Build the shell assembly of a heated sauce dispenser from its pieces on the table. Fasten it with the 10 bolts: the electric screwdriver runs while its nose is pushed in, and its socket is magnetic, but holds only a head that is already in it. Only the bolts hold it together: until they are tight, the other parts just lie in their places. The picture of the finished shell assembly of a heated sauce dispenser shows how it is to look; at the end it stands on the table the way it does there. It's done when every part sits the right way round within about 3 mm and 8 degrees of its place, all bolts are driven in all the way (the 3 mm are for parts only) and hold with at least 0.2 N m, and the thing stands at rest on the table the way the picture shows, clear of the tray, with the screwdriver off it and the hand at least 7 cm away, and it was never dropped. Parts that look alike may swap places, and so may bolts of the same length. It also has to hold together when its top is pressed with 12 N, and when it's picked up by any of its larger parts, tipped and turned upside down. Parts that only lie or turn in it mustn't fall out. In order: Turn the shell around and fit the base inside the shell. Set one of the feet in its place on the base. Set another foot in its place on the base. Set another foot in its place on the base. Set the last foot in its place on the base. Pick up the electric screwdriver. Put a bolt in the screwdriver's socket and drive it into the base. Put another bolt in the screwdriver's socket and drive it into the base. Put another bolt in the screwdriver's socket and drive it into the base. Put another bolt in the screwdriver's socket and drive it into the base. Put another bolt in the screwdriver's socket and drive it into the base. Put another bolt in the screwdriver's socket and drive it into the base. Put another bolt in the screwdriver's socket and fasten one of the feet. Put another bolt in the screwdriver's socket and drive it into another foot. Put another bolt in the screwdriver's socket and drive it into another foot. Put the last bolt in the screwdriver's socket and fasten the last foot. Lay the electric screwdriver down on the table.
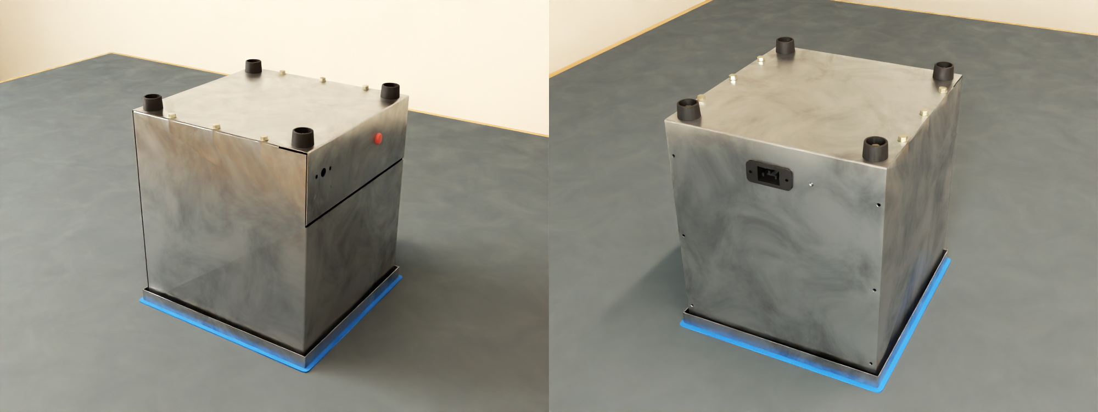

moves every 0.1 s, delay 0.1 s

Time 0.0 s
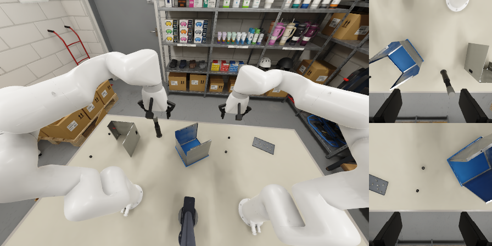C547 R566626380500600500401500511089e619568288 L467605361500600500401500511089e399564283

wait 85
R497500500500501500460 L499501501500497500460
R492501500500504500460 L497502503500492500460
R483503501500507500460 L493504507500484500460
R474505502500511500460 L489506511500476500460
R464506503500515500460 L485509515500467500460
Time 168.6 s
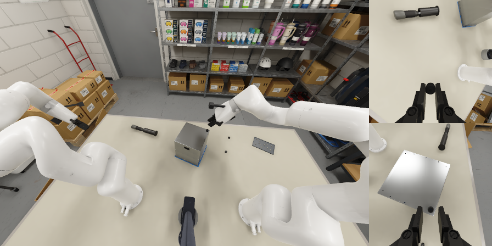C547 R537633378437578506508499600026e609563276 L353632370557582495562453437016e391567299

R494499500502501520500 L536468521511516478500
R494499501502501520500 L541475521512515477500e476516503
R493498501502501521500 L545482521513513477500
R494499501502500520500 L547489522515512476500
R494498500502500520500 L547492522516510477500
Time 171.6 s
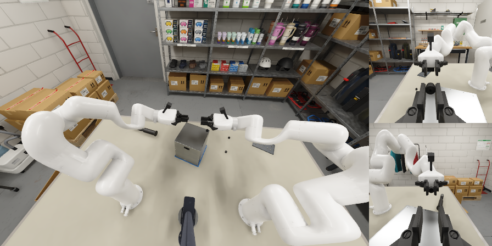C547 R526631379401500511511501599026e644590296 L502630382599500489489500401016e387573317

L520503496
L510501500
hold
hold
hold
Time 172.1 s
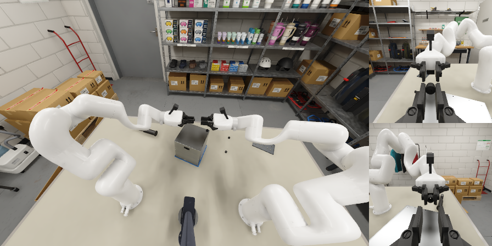C547 R526631379401500511511501599026e644590296 L509631381599500490490500401016e390573321

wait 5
R497500501
R494500501
R489500501
R486501502
R483501502
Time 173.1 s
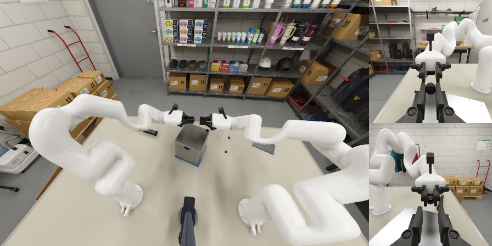C547 R524631380401500511511501599026e644590298 L509631381599500490490500401016e390573321

R484501503
R487500502
R490500500
R495499501
R497499500
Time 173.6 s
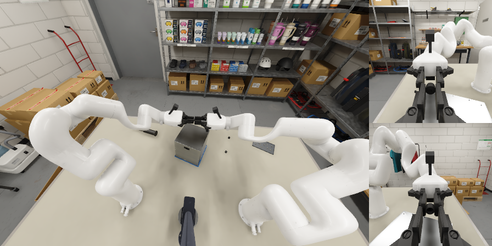C547 R517631380401500511511501599026e642592304 L509631381599500490490500401016e390573321

hold
hold
R500500500500500500483
hold
hold
hold
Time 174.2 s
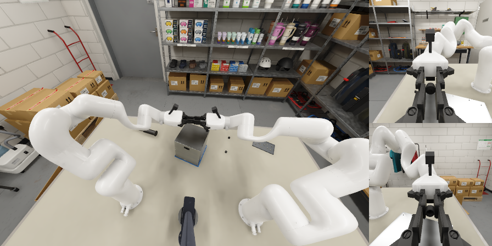C547 R516631380401500511511501599025e642592305 L509631381599500490490500401016e390573321

hold
hold
hold
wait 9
L500500499500500500515
L500500499500500500514
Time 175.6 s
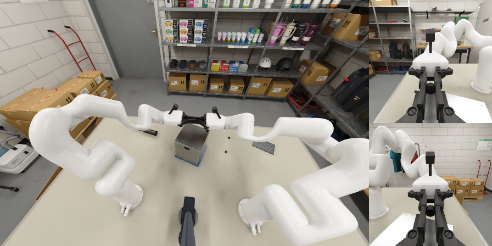C547 R516631380401500511511501599015e642592305 L509631381599500490490500401016e390573321

hold
hold
hold
hold
hold
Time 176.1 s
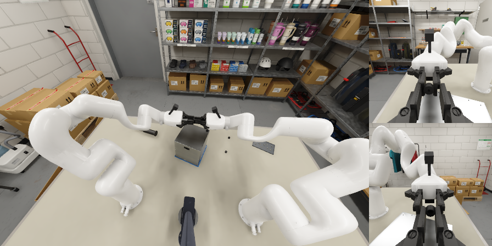C547 R516631381401500511511501599015e642592305 L509631381599500490490500401030e390573321

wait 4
L498500501
L494500501
L488500502
L485500501
L482500502
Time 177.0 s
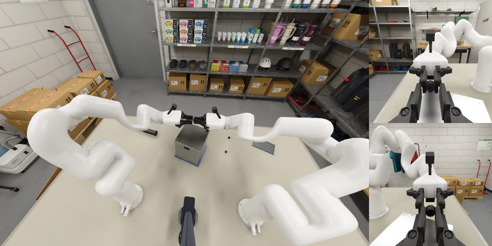C547 R516631380401500511511501599015e642592305 L507631381600500490490500401030e389573320

L481500501
L484500501
L489500501
L495499500
hold
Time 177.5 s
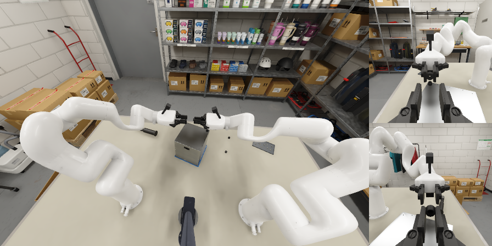C547 R516631380401500511511501599015e642592305 L499631382600500490490500400030e386573315

L500500500
hold
hold
hold
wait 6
R500499500500500499500 L499500500
